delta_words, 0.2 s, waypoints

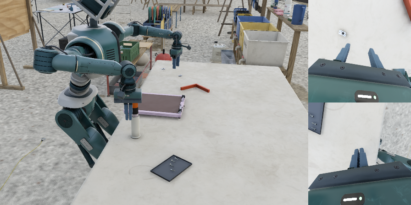R -103 586 1162, 0 100 0, -100 0 -1, 3. L 156 639 2061, 0 100 0, -41 -1 -91, 56. Base. Camera 738, 0 41 91, 100 -1 0

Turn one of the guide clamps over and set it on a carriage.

R right 0 open 3 L right 14 down 16 away 40 cw 1
